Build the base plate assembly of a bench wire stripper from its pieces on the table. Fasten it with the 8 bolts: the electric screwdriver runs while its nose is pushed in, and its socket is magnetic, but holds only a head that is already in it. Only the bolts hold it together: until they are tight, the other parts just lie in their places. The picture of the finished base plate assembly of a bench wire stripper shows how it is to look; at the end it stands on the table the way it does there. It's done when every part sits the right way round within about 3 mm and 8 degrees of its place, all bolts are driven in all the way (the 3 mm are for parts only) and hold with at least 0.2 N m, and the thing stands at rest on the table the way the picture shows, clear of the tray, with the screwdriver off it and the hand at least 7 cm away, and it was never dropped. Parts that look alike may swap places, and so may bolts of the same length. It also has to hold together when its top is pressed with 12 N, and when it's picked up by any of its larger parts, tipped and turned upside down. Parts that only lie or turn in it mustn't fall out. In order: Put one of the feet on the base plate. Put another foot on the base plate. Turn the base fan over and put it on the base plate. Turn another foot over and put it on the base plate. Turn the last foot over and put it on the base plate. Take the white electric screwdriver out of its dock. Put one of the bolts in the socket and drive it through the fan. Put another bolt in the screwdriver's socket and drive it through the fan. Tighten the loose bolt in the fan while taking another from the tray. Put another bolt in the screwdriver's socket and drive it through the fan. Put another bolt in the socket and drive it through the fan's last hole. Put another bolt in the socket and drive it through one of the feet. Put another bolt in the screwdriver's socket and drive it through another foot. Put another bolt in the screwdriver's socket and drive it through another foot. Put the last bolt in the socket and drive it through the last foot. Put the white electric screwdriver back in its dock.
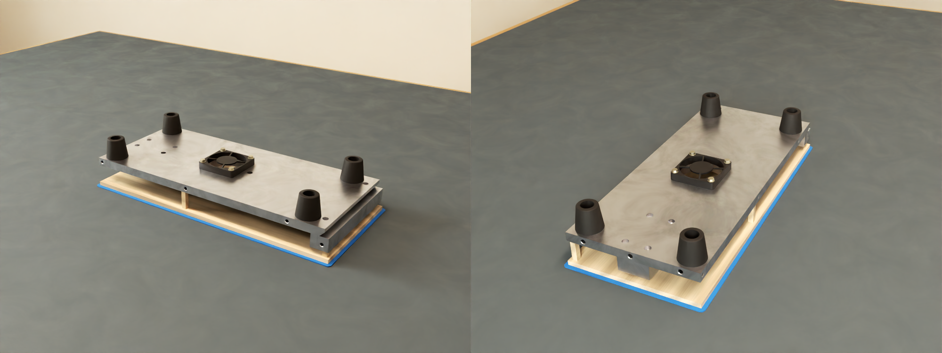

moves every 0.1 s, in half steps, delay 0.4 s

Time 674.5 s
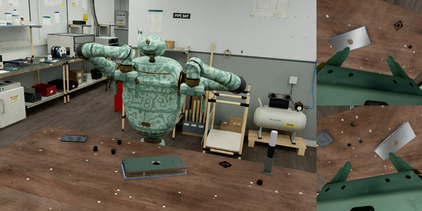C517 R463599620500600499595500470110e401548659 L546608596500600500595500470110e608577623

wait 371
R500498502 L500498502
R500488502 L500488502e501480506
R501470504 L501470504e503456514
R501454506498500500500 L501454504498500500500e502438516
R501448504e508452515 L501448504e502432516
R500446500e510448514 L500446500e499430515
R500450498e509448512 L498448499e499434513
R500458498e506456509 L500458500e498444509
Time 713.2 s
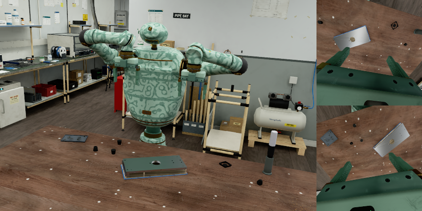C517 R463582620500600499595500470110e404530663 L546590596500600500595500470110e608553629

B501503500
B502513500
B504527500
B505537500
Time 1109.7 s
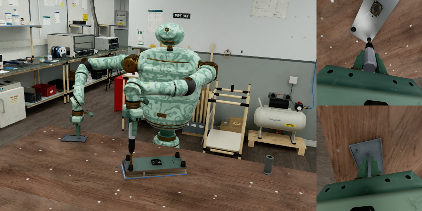C517 R385680673499600500503500400010e387578727 L476631569500600501555501417029e540578604

hold
Le500520502
hold
L502508500
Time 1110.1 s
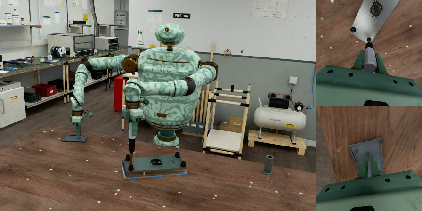C517 R385680673499600500503500400010e387578727 L476631569500600501555501417029e539578604

hold
hold
hold
hold
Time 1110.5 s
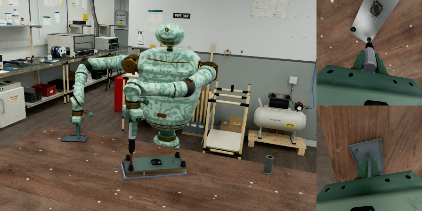C517 R385680673499600500503500400010e387578727 L476631569500600501555501417029e539580604

hold
hold
hold
L500508498
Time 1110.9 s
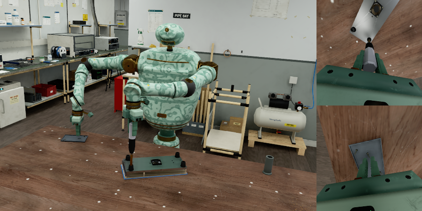C517 R385680673499600500503500400010e387578727 L476631569500600501555501417029e539580604

hold
hold
hold
hold
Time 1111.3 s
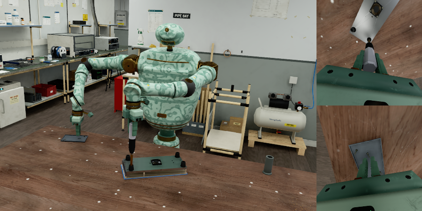C517 R385680673499600500503500400010e387578727 L476631569500600501555501417029e539580604

hold
hold
Le499518504
hold
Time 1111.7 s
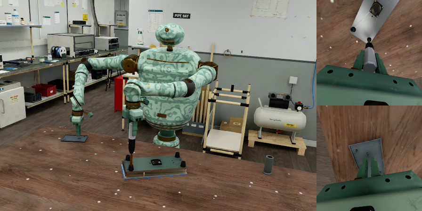C517 R385680673499600500503500400010e387578727 L476631569500600501555501417029e539580604

hold
hold
hold
hold
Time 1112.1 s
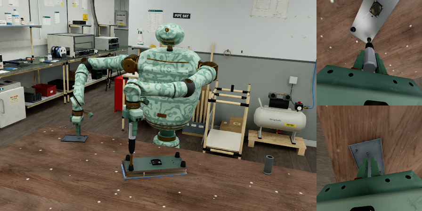C517 R385680673499600500503500400010e387578727 L476631569500600501555501417029e539581605

hold
hold
hold
L501500498
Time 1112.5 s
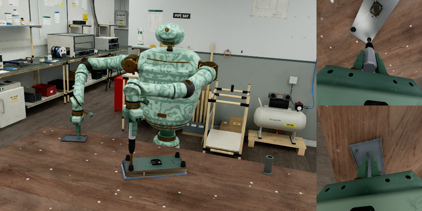C517 R385680673499600500503500400010e387578727 L476631569500600501555501417029e538582605

L501492498
L501492498
L502500500
L502502501
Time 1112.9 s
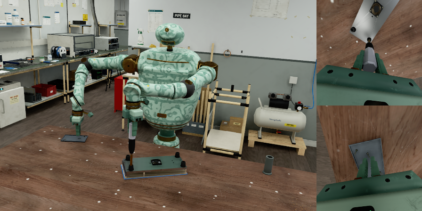C517 R385680673499600500503500400010e387578727 L476631569500600501555501417029e538582605

L504502501
L504502501
L503500503
L499500504
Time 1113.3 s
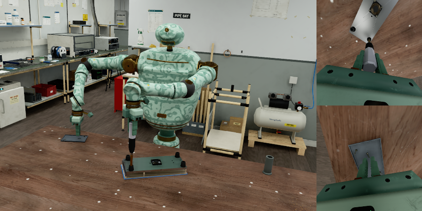C517 R385680673499600500503500400010e387577727 L476630569500600500555500417029e539582604

L497500503
L496500499
L497500497
L499498496
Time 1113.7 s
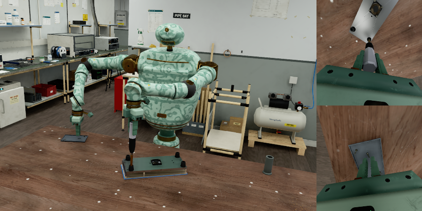C517 R385680673499600500503500400010e387577727 L477630569500600500555500417029e540582604

L503498497
L506498499
L507498502
L503498505
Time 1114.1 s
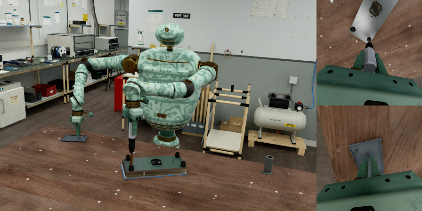C517 R385680673499600500503500400010e387577727 L476630569501600500555500417029e538581605

L499498506
L497500505
L495500503
L496500499
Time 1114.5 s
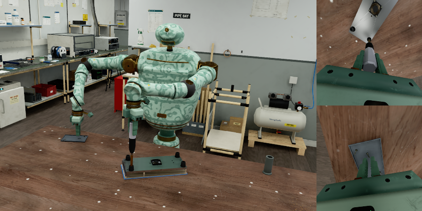C517 R385680673499600500503500400010e387578727 L477630568500600500555500417029e540582604

L497498497
L499498494
L503498495
hold
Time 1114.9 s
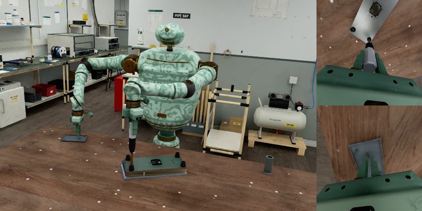C517 R385680673499600500503500400010e387577727 L476631569500600500555500417029e539582604

L502498501
L501500504
hold
hold
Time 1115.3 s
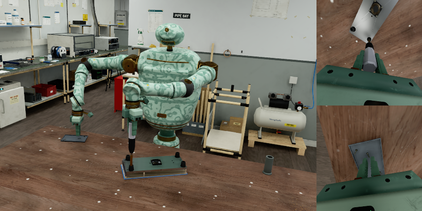C517 R385680673499600500503500400010e387578727 L476631568501600501555500417029e538581605

hold
hold
Le490524511
hold
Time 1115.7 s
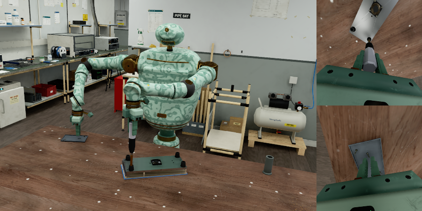C517 R385680673499600500503500400010e387578727 L476631569500600500555500417029e539582605

L502506500
hold
L500504500
L500504500
hold
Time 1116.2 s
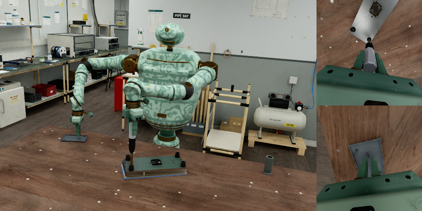C517 R385680673499600500503500400010e387578727 L476631569501600501555500417029e538585606

L500506500
hold
hold
L500506500
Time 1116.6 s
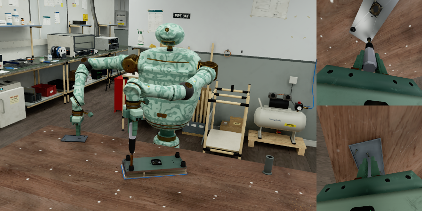C517 R385680673499600500503500400010e387578727 L476631569500600501555500417029e538585606

hold
hold
hold
hold
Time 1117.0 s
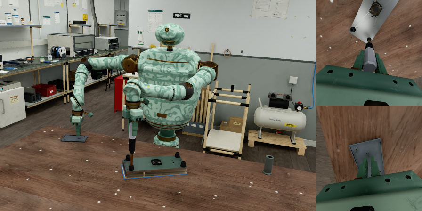C517 R385680673499600500503500400010e387578727 L476631569500600501555500417029e538585606

hold
Le499512502
L500506500
hold
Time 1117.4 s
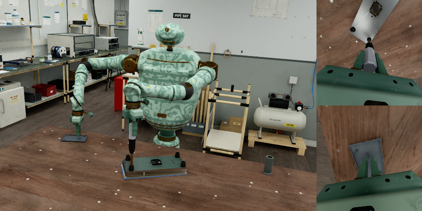C517 R385680673499600500503500400010e387578727 L476631569500600500555500417029e538585606

hold
L502506500
hold
hold
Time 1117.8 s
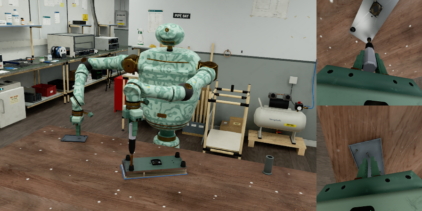C517 R385680673499600500503500400010e387578727 L476632569500600500555500417029e537586606

L500506500
hold
L500508500
hold
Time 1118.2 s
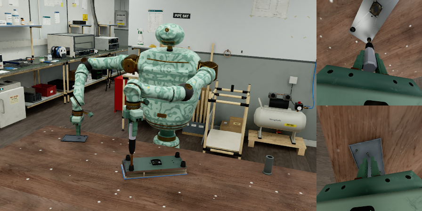C517 R385680673499600500503500400010e387577727 L476632569500600500555500417029e537587606

hold
hold
hold
hold
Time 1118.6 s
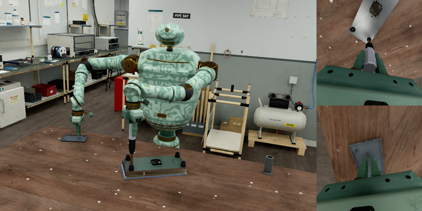C517 R385680673499600500503500400010e387577727 L476632569500600500555500417029e537587607

hold
hold
Le497510505
hold
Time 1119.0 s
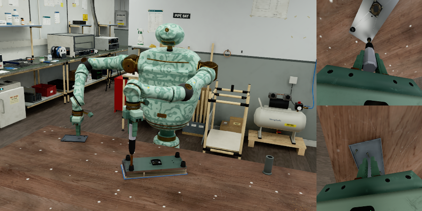C517 R385680673499600500503500400010e387578727 L476632569500600500555500417029e537587607

hold
hold
L502508500
hold
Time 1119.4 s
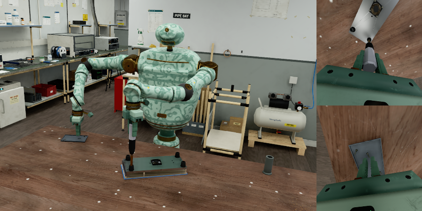C517 R385680673499600500503500400010e387578727 L476632569500600500555500417029e537587607

hold
hold
hold
hold
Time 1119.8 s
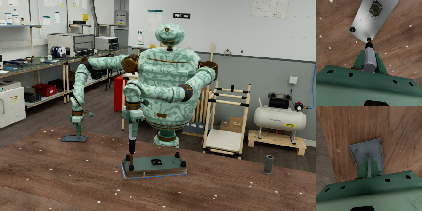C517 R385680673499600500503500400010e387578727 L476632569500600500555500417029e537588607

L500508500
hold
hold
hold
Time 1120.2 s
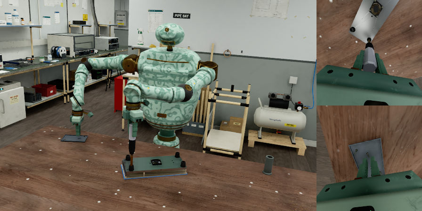C517 R385680673499600500503500400010e387578727 L476632569500600500555500417029e537588607

hold
hold
hold
R500502500500498500500 L502508500
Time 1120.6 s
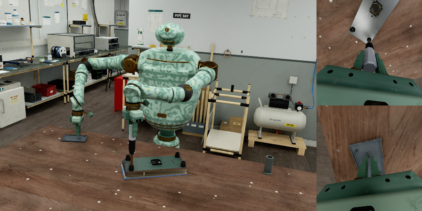C517 R385680673499600500503500400010e387578727 L476633569500600500555500417029e537588607

R502504500500494500500
R502506501500490500500
R500508502500488500500
R500510502500486500500 L500506500
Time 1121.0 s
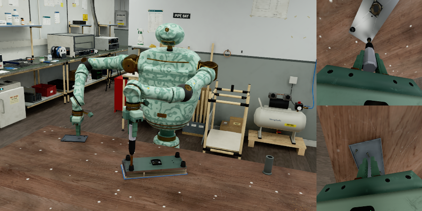C517 R385680673499600500503500400010e387578727 L476633569500600500555500417029e537588607

R500510502500486500500
R500510502500488500500
R502510500500490500500
R502512500500494500500
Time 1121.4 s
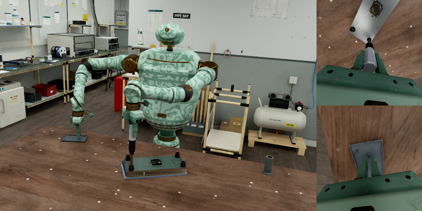C517 R385682673499600499509500400010e387579728 L476633569500600500556500417030e537588607

R500512498
R500512498
R500508500
R500504500
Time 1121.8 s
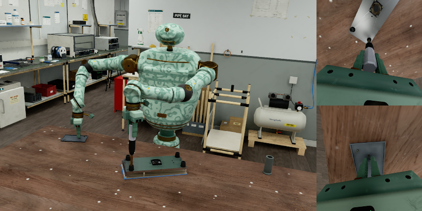C517 R385684673499600499518500402010e388581728 L476633569500600500555500417030e537588607

R502504500
hold
R500500500
hold
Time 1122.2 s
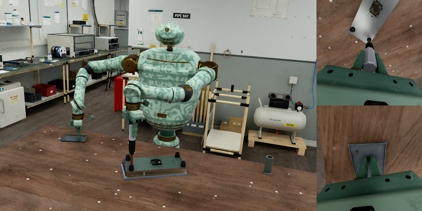C517 R385686673499600499519500402010e388584728 L476633569500600500555500417030e537588607

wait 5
L502508500
hold
hold
R500502500500500500490
hold
hold
hold
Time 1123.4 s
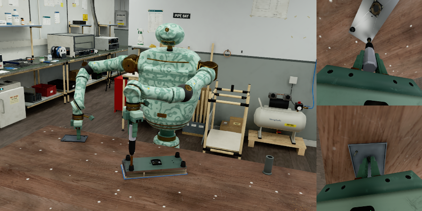C517 R385687673499600499519500402010e388584728 L476633569500600500555500417030e537588607

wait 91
R500500500
R498498500
hold
R500496500500500500514
R500496500500500500505
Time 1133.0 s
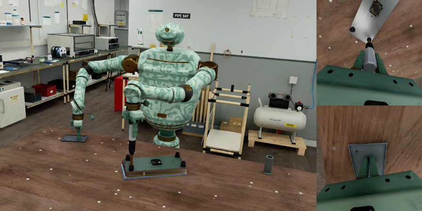C517 R385687673499600499519500402006e388584728 L476633569500600500555500417030e537588607

R500498500
hold
hold
hold
